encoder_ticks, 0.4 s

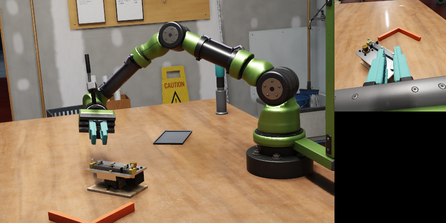R joints 44 61 16 72 7 120 -3, 448 -98 115, 6 97 -23, 99 -3 14, 16. Camera 561 1185 455, -22 -95 -22, -97 24 -7
2553,2738,2224,2863,2127,3414,2010,16

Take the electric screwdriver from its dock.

2657,2535,2168,3093,2187,3231,1727,16
